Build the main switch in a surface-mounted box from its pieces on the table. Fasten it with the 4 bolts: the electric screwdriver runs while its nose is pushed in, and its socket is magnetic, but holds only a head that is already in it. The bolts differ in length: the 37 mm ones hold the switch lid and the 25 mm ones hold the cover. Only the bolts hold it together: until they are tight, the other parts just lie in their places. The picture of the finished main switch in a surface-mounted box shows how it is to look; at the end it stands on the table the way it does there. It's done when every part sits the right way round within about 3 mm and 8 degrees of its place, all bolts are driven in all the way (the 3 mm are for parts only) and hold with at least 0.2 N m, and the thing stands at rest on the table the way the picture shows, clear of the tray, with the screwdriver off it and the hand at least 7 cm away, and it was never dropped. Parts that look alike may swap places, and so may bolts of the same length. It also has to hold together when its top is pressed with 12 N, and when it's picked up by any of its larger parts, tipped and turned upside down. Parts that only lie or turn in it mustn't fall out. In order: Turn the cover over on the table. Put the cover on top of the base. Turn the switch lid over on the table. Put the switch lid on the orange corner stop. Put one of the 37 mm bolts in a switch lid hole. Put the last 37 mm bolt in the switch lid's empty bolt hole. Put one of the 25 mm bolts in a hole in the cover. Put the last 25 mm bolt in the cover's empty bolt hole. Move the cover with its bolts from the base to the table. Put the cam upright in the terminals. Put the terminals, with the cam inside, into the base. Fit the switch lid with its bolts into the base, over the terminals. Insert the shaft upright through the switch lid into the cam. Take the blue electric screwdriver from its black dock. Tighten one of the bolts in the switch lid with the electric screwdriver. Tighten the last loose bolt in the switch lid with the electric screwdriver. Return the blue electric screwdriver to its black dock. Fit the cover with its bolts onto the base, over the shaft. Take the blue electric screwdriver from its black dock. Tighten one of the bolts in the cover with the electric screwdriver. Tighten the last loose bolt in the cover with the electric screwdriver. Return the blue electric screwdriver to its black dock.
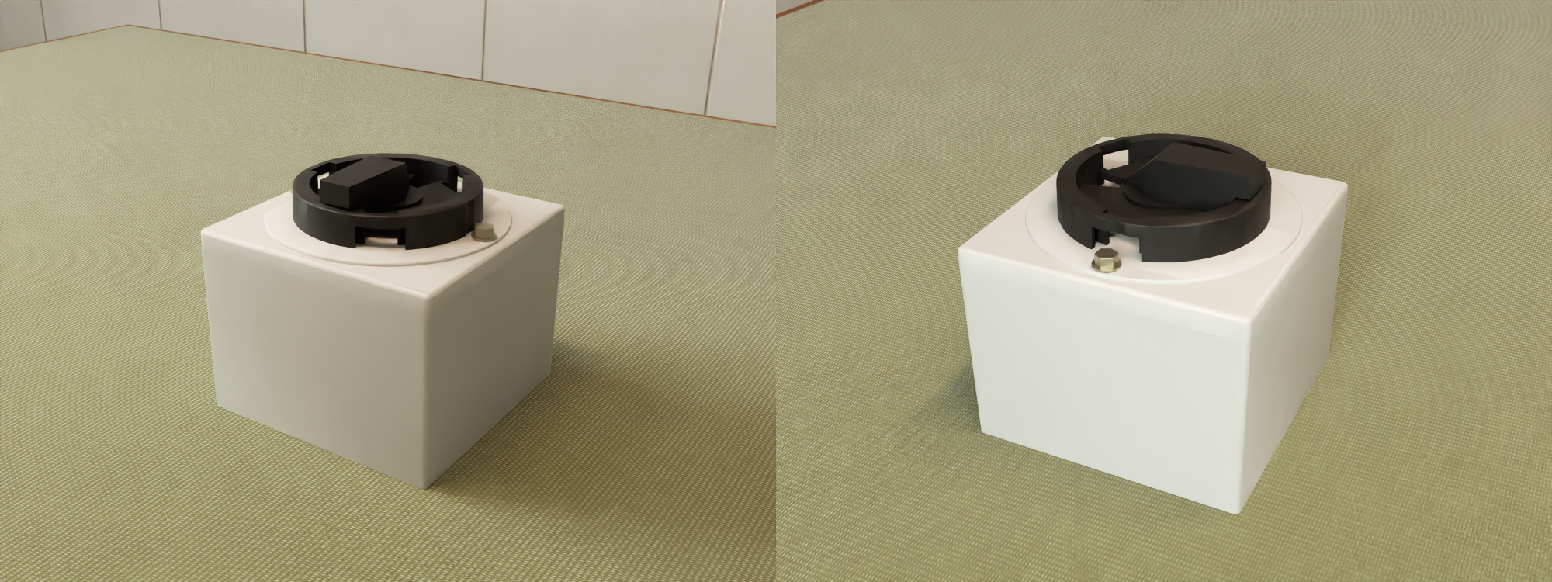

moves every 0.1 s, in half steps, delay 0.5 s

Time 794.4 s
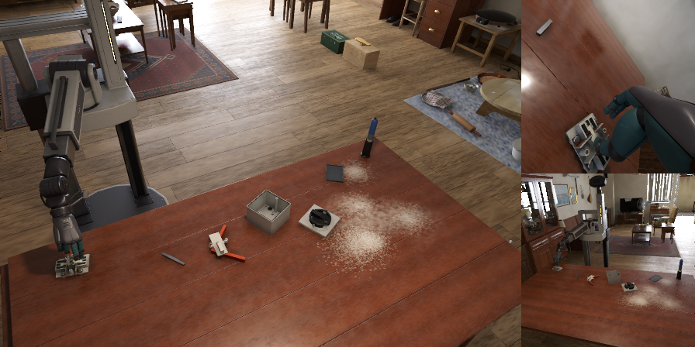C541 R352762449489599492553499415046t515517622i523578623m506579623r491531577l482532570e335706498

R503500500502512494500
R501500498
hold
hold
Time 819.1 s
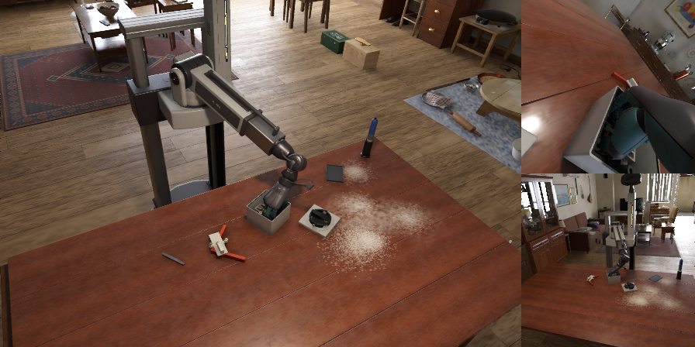C541 R524771504494600505438500422033t515525622i524573623m507573623r492529564l483531557e523713541

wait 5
Rm499486495
hold
hold
hold
hold
Rm499486496
hold
R498502499
hold
R500502497
R500502497t503528490i499484497
R497502498
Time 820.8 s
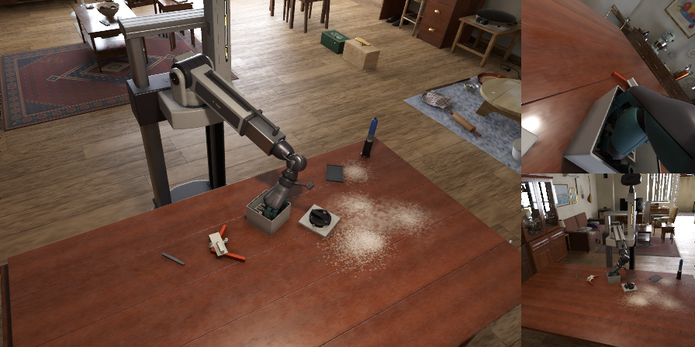C541 R524771504494600505438500422033t515525622i523573623m506573623r492529564l483531557e523713541

R497502498502498501500
Rt502527490
R500502497m500487496
R498502499
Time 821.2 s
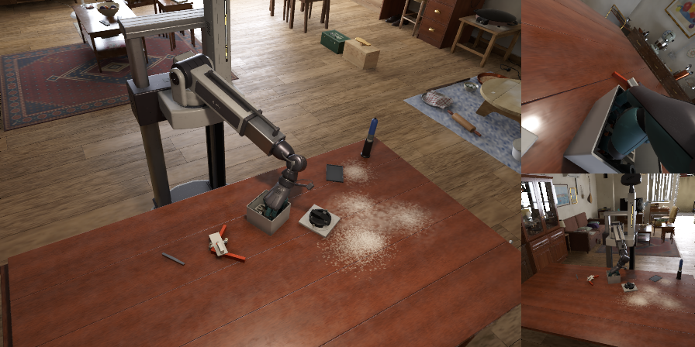C541 R524772504494600505438500422033t515525622i524573623m506573623r492529564l483531557e523714541

R498502499t503527490
hold
hold
hold
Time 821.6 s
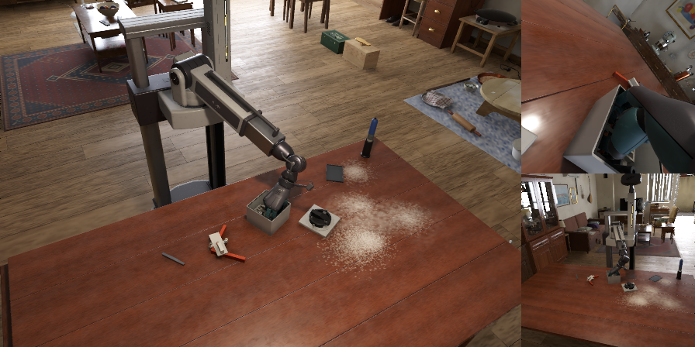C541 R524772504493600506439500421033t515525622i524573623m506573623r492529564l483531557e523714541

hold
hold
hold
hold
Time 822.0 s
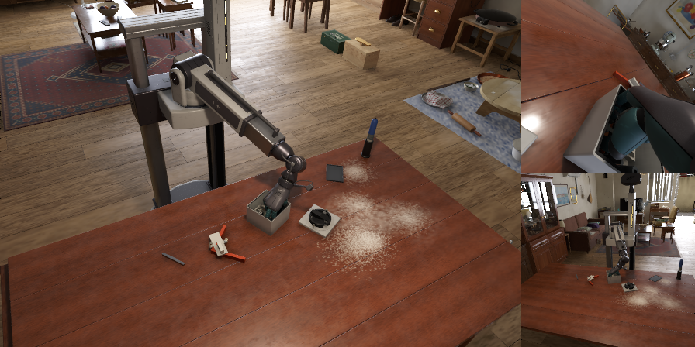C541 R524772504493600505439500421033t515525622i524573623m507573623r492529564l483531557e523715541

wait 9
Rt502516495i499491498m499492497
Rt500503500i500498500m500499500r500500499
Rt500499500i500501500m500501500r500501500l500501500
Rr499500500l499500500
Rt500500499i500501500m500501500r499500500l500499500
Rt500500499i500501500m500501500r500499500l500499500
Rt500497500i500504500m500503500l501500500
Rt500497500i500503500
Ri500502500
Rt500498500i500499500m500499500r500501505l501499505
Rt500499500i499498500r499501506l500501508
Rm500498500r499502510l500501506
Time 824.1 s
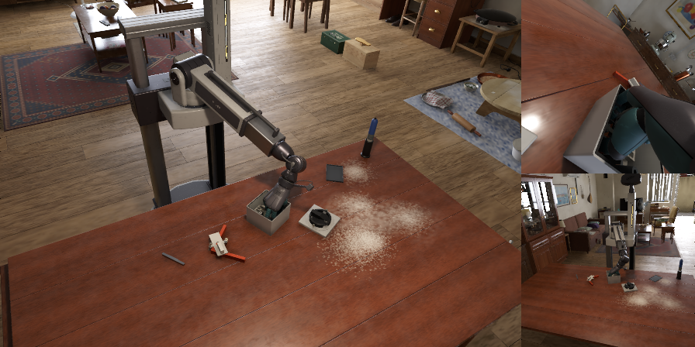C541 R524772504493600506438500421039t515522622i524576623m507576623r492528565l482530557e523715541

Rr499502507l499502508
Rr500502506l500501506
Rt500501500l500501506
hold
